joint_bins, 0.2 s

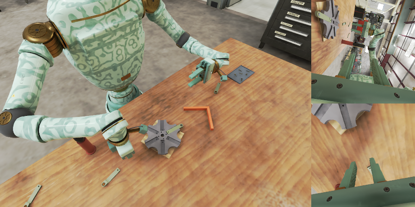R joints 77 44 -79 99 108 -107 8, 497 -221 102, 0 0 -100, 99 -17 0, 31. L joints 22 35 -10 92 155 -97 -141, 452 180 191, 0 -100 0, 0 0 100, 40. Torso joints 294. Base. Camera 784 -253 712, -51 34 -79, 63 77 -7

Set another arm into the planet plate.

128 128 128 129 128 128 129 71 128 128 128 128 128 128 128 92 128 133 93 128
